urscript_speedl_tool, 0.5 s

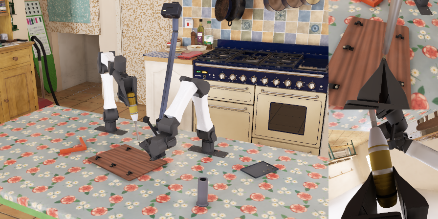R -148 552 1727, 42 34 -84, 91 -8 42, 36. L -112 739 1698, -64 56 53, 67 6 74, 1. Camera 1600, 0 32 95, 100 1 0

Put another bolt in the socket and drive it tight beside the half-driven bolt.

speedl(in_tool([-0.001, 0.000, 0.000, 0.00, 0.00, 0.00]), a=5) # right
rq_move(166) # right
speedl(in_tool([0.016, -0.002, -0.007, 0.02, 0.10, 0.01]), a=5) # left
rq_move(255) # left
